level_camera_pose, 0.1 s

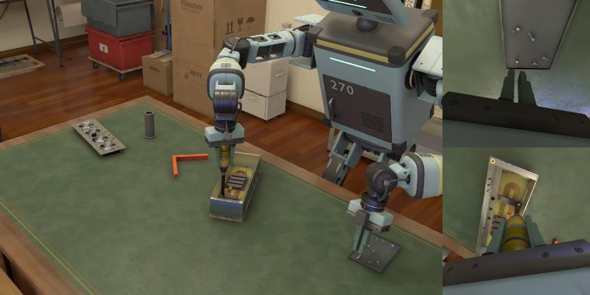R 24 767 1299, 0 100 1, -95 0 -30, 32. L 400 875 1034, -17 96 -22, 61 -7 -79, 8. Base. Camera 918, 1 48 88, 100 -2 0
R506692575500600501405500470032 L600719508483596478561493421008 B500500500

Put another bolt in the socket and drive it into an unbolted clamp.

R506693575500600500405500470000 L600719508483596479561493421018
